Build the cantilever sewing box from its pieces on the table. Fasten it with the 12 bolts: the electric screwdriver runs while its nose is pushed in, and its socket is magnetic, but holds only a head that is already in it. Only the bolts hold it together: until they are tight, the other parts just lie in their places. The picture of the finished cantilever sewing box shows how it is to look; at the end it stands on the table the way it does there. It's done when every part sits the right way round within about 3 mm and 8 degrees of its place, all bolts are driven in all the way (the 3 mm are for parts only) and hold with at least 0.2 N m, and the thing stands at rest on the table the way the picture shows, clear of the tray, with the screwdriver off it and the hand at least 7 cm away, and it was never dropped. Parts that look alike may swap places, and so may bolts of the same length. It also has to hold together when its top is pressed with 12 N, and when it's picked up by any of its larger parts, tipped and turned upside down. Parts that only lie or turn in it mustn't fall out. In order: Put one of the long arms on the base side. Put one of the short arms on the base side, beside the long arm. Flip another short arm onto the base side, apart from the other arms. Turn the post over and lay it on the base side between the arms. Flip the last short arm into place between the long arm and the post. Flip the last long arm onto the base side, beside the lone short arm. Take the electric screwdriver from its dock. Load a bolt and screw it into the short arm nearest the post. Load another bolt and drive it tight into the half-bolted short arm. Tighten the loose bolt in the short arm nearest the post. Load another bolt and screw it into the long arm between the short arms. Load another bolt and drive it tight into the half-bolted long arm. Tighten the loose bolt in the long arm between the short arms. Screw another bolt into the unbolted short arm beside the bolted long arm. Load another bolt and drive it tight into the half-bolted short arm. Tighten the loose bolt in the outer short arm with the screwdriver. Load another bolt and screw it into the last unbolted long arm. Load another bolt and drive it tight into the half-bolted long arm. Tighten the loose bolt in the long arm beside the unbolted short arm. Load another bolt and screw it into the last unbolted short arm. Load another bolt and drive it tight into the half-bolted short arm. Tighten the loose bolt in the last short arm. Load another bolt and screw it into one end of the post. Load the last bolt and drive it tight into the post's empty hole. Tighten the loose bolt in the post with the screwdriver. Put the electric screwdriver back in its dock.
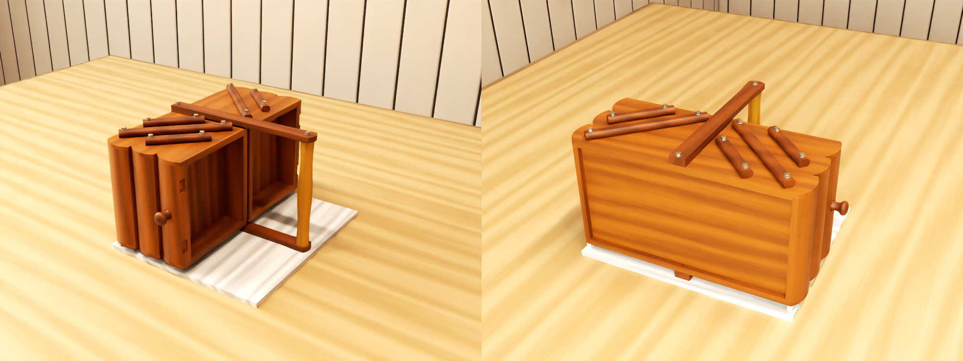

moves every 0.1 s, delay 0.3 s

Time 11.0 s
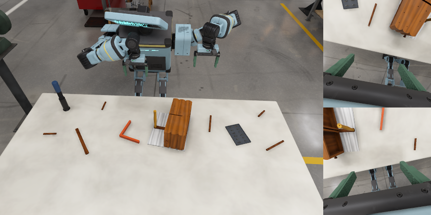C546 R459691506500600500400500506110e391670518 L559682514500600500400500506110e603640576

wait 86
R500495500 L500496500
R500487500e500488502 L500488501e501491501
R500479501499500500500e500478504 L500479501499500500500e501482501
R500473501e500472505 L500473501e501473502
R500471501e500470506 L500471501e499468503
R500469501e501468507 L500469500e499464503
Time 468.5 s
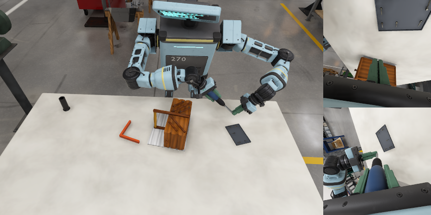C546 R572702467571570497430571504034e458677481 L600731465440580503494500400002e676678527

hold
hold
hold
hold
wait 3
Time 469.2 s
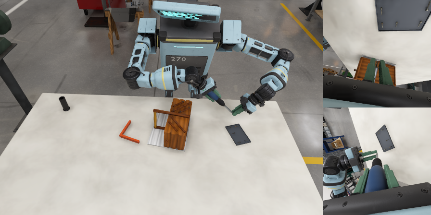C546 R572702467571571496429571504034e458677481 L600731465440580503495500400011e676678527

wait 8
L500499500
L502498500
R499498500 L505497500500501500500
R494494499 L510499498497504500500
R488488496500500501500 L512503496494508498500
R480484490500500505500 L509507495489515496500
R474482483500500509500 L504510494484522495500
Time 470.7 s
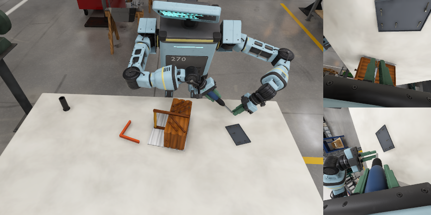C546 R572702467571571497429571504034e458677481 L601730465440580503494499400011e676677528

R471482477500500512500 L502510494483526494500
R470482475501500515500 L500509495483527493500
R471483475501500517500 L500508496483528493500e496502490
R472484476500500518500e510467498 L500508497484528493500
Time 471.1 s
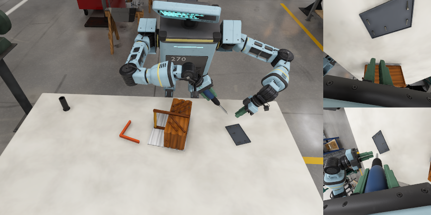C546 R562695461564577497423564504034e455671481 L605733463445584503468482407011e676678527

R473486476500500518500 L500507496485528493500
R473485475500501517500 L499507496486529493500
R473488475501501517500 L499508497487529493500
R472486475501500517500 L500506496487529493500
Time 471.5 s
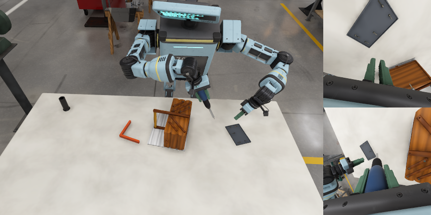C546 R550688451542591498409542504034e457659480 L605737461456590502431467435011e674680523

R473486476501500516500 L500506497488530494500
R474487477500500514500 L500507497489530493500
R477490479500500511500 L500507497490530493500
R481493482500500508500 L500506496491531493500
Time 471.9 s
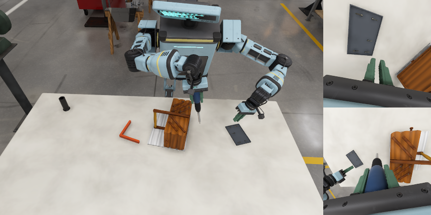C546 R538683440518598500402518505034e464648480 L605740459466594501408467478011e672682519

R485496485499500506500 L500507496492531493500
R488499487499500504500 L499507497493531493500
R492503491 L500507497493531493500
R495506495 L500507497494532493500
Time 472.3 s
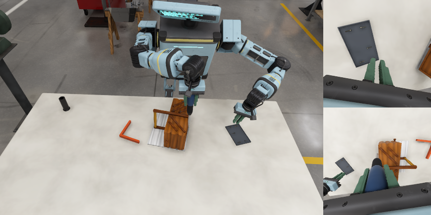C546 R529679432503600500400503505034e470643481 L605743458476597501406477526011e669684516

R498505497 L500507497495532493500e494500489
Re501498500 L500507497496531493500
L500508496497531492500
R500497501 L499509496498531493500
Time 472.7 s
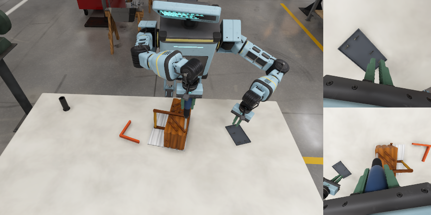C546 R525681428500600500400500505034e471643481 L604746457486599501428490568011e666686512

L499514498499525494500
L499515497499517496500
L500510498499508498500
L500504500
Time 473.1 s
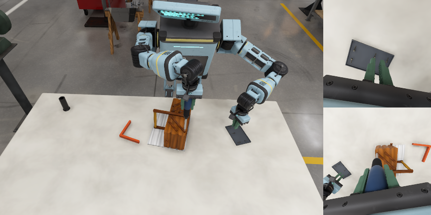C546 R525681428500600499400500505034e471643481 L604750455497600500465499594011e662686507

hold
L500500501500500500500
hold
hold
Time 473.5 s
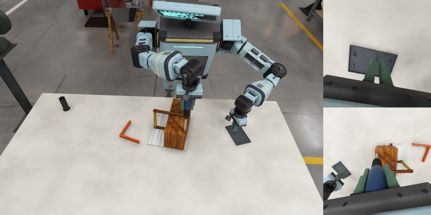C546 R525681428500600500400500505034e471643481 L604754454500600500475500597011e661688506

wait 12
R500501502
R500502503
R499503504
R499502503
R500502501
